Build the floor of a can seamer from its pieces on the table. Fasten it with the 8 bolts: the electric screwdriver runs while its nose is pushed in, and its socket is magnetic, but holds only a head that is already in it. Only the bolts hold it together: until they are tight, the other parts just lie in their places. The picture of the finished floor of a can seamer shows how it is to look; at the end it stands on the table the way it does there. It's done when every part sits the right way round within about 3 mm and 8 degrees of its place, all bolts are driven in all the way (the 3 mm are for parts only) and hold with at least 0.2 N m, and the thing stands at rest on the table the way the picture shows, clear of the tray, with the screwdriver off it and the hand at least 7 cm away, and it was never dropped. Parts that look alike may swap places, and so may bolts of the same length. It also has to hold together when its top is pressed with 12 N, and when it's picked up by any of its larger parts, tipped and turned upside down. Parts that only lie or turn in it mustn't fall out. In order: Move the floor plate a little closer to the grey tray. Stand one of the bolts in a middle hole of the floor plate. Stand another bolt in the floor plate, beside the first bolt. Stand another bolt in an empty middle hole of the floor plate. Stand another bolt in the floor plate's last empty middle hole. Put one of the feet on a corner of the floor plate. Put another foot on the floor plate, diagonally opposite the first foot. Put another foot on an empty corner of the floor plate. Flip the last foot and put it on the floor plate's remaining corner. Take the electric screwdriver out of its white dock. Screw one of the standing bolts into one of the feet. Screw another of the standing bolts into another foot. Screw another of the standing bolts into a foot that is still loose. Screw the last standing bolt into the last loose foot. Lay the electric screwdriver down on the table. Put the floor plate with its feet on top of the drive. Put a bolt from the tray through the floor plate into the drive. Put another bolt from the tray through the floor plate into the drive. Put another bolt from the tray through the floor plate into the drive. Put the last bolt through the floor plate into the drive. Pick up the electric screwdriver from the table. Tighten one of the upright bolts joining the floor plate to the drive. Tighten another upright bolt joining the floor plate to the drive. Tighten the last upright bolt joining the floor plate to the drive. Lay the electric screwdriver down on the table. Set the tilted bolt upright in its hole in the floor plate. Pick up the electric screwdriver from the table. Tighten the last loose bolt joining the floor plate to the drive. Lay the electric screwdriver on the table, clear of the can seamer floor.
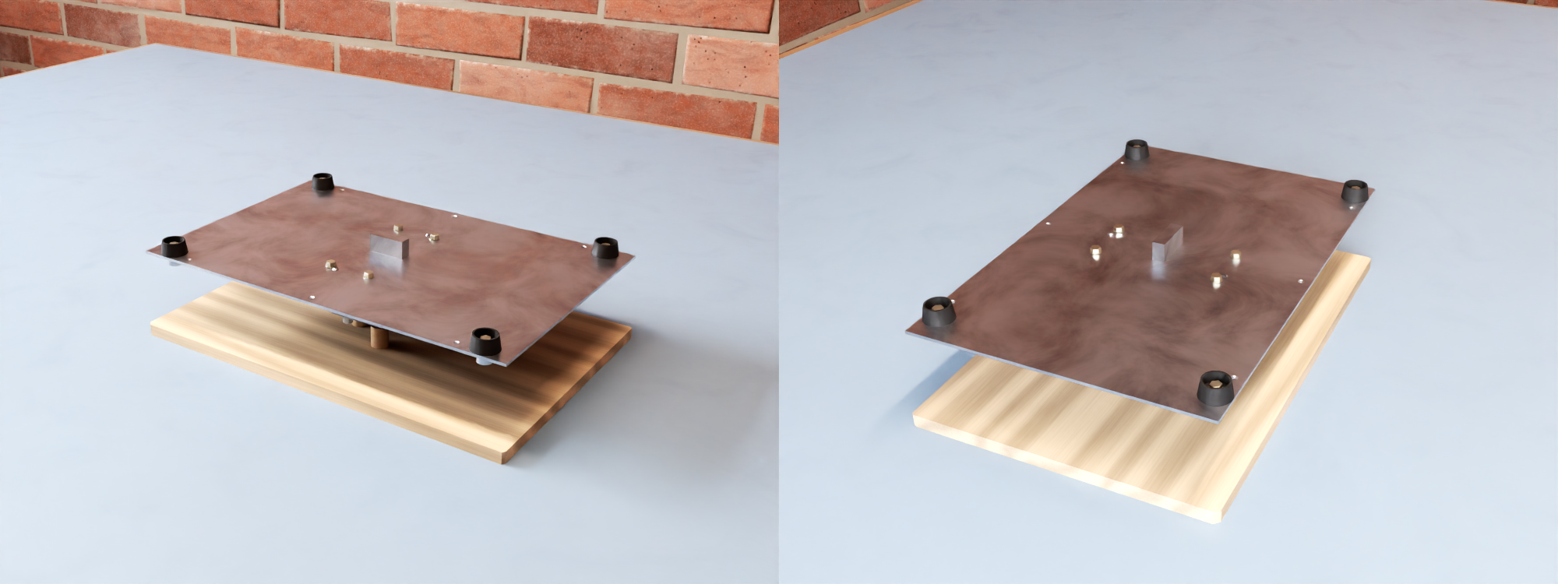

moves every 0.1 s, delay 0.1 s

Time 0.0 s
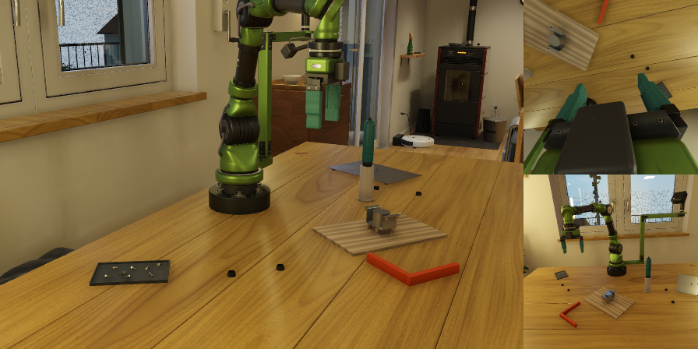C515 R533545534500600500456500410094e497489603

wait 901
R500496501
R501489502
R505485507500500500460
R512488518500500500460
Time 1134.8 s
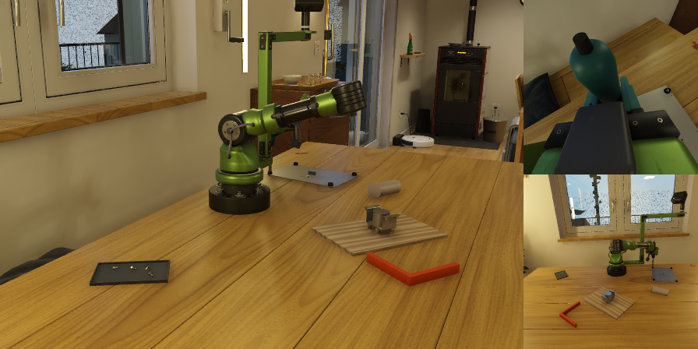C515 R503585705445553565576501565035e555539595

R501500501
R500500501
hold
R499500500
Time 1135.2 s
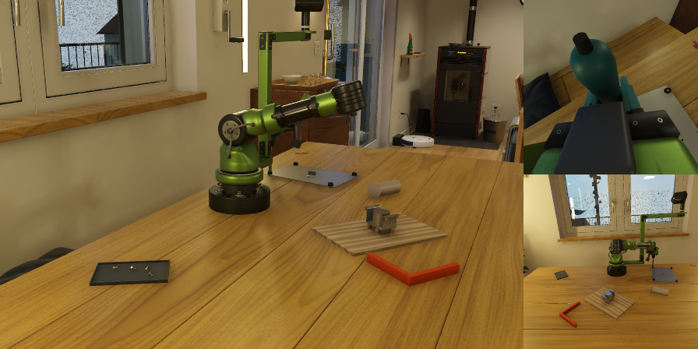C515 R503585706445553564576501565035e555539595

hold
R500500500
hold
R500500500500500500500
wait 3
Re497490502
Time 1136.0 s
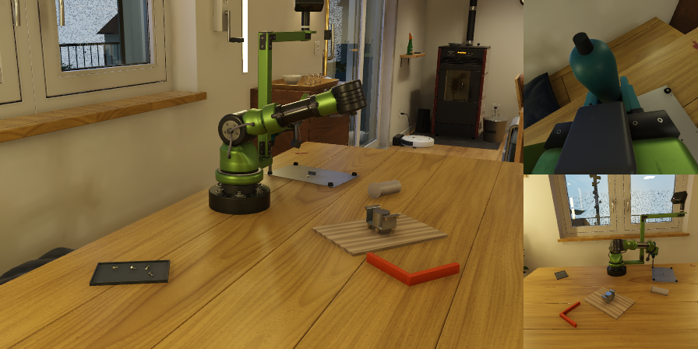C515 R503585706445553564576501565035e555539595

hold
hold
hold
hold
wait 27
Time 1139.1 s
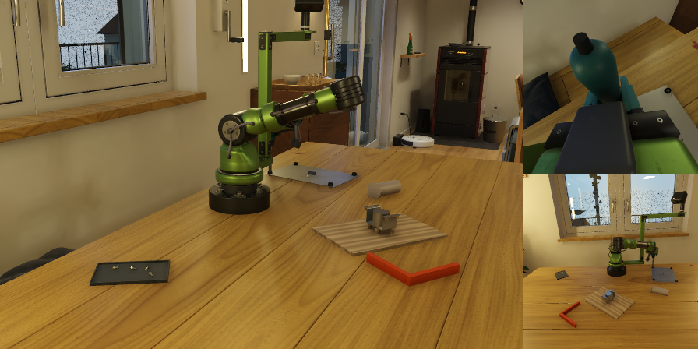C515 R503585706445553564576501565035e554536596

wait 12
R500502500
hold
R500503500
hold
hold
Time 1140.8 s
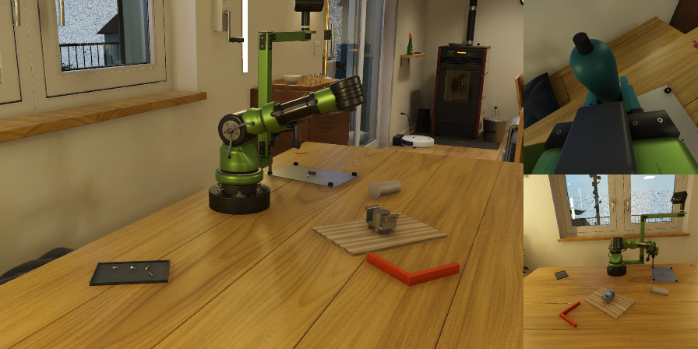C515 R503585706445553564576501565035e554537596

R500503500
hold
hold
hold
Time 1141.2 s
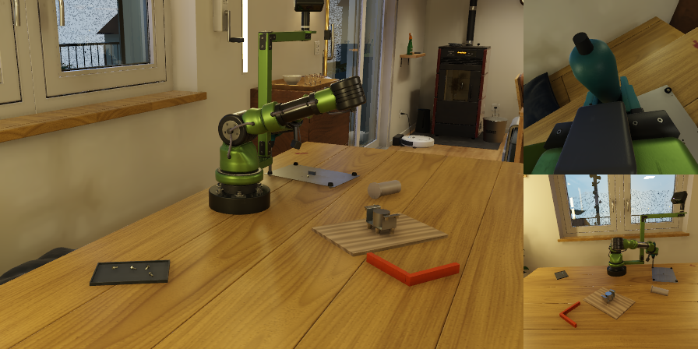C515 R503586706445553564576501565035e554537596

hold
hold
hold
R500503500
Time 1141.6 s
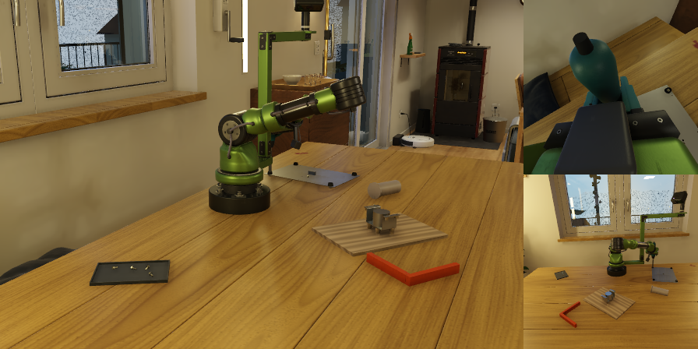C515 R503586706445553564576501565035e554537596

hold
hold
hold
hold
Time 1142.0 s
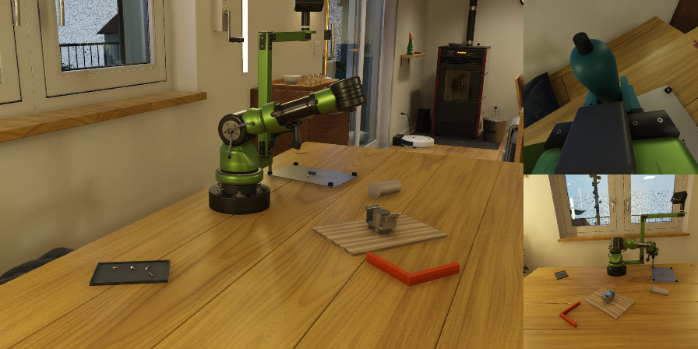C515 R503586706445553564576501565035e554537596

hold
hold
R500503500
hold
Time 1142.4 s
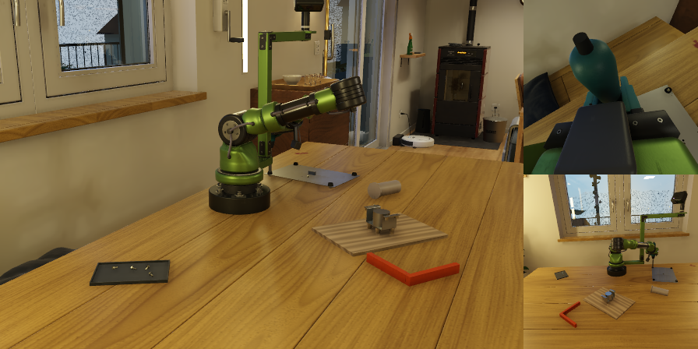C515 R503586706445553564576501565035e554537596

hold
hold
hold
hold
